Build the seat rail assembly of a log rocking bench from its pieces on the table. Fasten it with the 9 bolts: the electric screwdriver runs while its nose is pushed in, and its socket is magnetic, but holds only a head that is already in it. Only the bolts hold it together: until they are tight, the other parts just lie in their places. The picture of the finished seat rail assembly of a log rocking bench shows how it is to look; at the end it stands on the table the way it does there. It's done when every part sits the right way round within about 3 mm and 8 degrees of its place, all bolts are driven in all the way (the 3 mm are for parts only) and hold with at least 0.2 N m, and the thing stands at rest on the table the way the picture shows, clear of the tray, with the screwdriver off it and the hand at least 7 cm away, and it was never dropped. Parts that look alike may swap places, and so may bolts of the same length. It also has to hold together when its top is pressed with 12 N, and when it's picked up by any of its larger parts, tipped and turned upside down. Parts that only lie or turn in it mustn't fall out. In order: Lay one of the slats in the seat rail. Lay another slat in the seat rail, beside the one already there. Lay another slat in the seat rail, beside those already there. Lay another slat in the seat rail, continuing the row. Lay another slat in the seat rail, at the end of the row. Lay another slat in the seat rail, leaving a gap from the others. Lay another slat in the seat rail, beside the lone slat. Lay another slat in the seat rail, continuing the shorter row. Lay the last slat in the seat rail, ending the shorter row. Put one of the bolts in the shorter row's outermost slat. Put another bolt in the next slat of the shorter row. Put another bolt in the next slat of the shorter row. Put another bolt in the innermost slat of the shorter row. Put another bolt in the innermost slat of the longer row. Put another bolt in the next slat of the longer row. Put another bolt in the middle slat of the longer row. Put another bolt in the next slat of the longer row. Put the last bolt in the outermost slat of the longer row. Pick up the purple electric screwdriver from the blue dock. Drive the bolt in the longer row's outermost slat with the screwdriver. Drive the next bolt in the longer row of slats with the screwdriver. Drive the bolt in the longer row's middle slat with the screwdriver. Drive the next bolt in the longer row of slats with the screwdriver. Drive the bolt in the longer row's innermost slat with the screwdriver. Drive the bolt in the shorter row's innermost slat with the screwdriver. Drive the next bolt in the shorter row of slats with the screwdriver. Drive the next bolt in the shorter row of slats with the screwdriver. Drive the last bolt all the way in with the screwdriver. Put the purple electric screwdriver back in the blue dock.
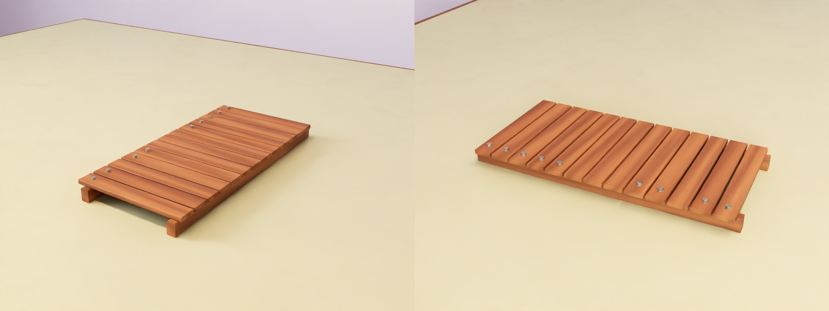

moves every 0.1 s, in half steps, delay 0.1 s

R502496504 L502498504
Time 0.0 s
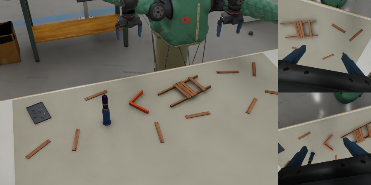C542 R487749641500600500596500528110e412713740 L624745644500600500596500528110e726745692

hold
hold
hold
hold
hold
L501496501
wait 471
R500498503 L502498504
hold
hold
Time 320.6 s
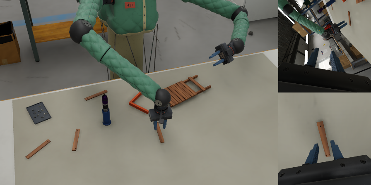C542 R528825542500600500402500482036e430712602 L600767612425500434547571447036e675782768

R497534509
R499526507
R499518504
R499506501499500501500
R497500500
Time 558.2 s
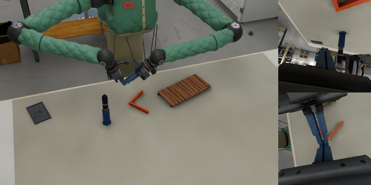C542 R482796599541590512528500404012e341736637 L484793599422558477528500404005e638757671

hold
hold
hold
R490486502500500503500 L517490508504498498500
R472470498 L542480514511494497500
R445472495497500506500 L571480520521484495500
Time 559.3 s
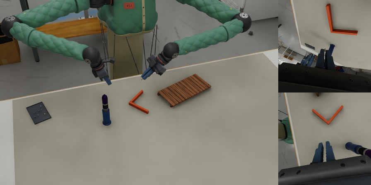C542 R458794597535593510529499404009e328734652 L509792606433571480551524417005e653747684

R394518496496496513500 L613520526538460483500
R392522498496498513500 L613522529535460483500e536474547
R394514496496498510500 L613514526533460482500
R388516497496498510500 L615516526533458482500
R389514495496496510500 L614516527531456482500e527472544
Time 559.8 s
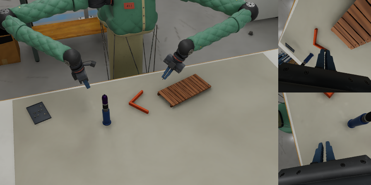C542 R428799595526596507532499405009e315734670 L539798613451586485580538452004e665738699

R392512495496496513500 L614516527526454481500
R395512495496498513500 L616516529525454479500
R395516495498498511500 L617520530525454479500e521482542
R395516495496498510500 L614520530522452479500
R394514494495498511500 L614520530520452478500
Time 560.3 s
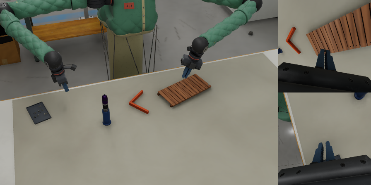C542 R399804594516599505535499406009e308733686 L569803620471595491596529499004e673732714

R394514494495496511500 L610524529516452477500e512490534
R391516494498496511500e490498531 L613530526515450475500
R392524495498498511500 L597544522513454477500
R398536495495498511500 L576556516511458480500
R416558499496498510500 L547566511505470486500
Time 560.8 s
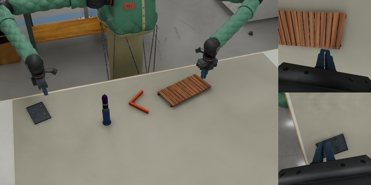C542 R370809592507600502537500407009e303732698 L597810627493600498590507544004e678728725

R450566497497498509500 L520550502501486493500
R476564499499498507500 L504532501
R492550500
R500530503 L500500503
R502510504499500501500
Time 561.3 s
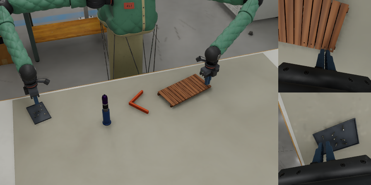C542 R357826591500600501539501408009e303732699 L603822628500600500583500556004e677733725

hold
hold
L501498501
hold
hold
hold
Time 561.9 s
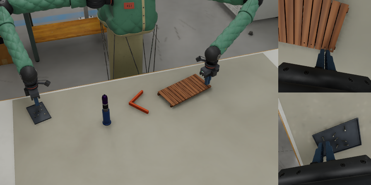C542 R357827591500600500539500408009e303732699 L603822628500600500583500556004e677733725

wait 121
R503498503
R502508504500498500500 L501504501
R502518504500496500500 L501512501
R502522504499496501500 L501514501
R502520504 L503512503
R500512503 L502508504
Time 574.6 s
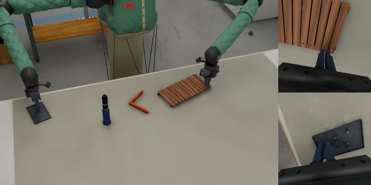C542 R357831592499600500541500409009e304732698 L603824628500600500583500556004e677734724

R500506503 L500504503
hold
hold
hold
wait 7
L501500501
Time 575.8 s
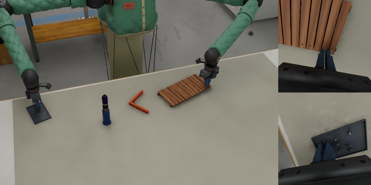C542 R357834592499600500541500409009e304733697 L603826628500600500583500556004e677734724

hold
L503500503
L503500503
L501502501
L501502501
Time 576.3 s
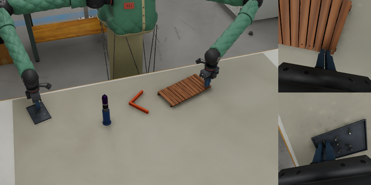C542 R357834592499600500541500409009e304733697 L604826628500600500583500556004e677735724

L501502501
L501502501
L501502501
L503500503499500499500
hold
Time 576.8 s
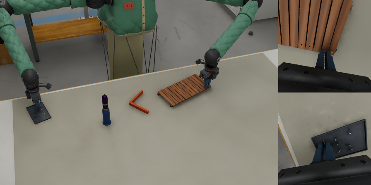C542 R357834592499600500541500409009e304733697 L604827628500600500583500556004e677735724

hold
hold
hold
L500500503
hold
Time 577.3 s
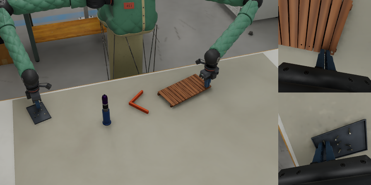C542 R357834592499600500541500409009e304733697 L604827628500600500583500556004e677735724

hold
hold
hold
hold
hold
